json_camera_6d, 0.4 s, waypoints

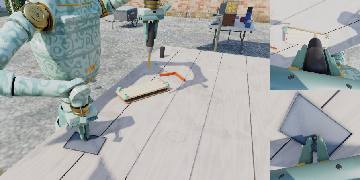R -207 186 802, 0 88 47, -83 26 -49, 10. L 71 -249 902, -1 88 48, -87 23 -43, 36. Base. Camera 577, 0 -88 -48
{"right": {"position": [-0.207, 0.186, 0.802], "rotation": [0.551, 0.394, -0.736, -0.835, 0.261, -0.485], "gripper": 0.010}, "left": {"position": [0.071, -0.249, 0.902], "rotation": [0.486, 0.426, -0.763, -0.874, 0.230, -0.428], "gripper": 0.036}, "base": [0.000, 0.000, 0.000]}

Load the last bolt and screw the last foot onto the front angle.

{"right": {"position": [-0.213, 0.172, 0.805], "rotation": [0.551, 0.395, -0.735, -0.834, 0.261, -0.485], "gripper": 0.010}, "left": {"position": [0.070, -0.250, 0.901], "rotation": [0.486, 0.425, -0.763, -0.874, 0.230, -0.428], "gripper": 0.025}, "base": [0.000, 0.000, 0.000]}
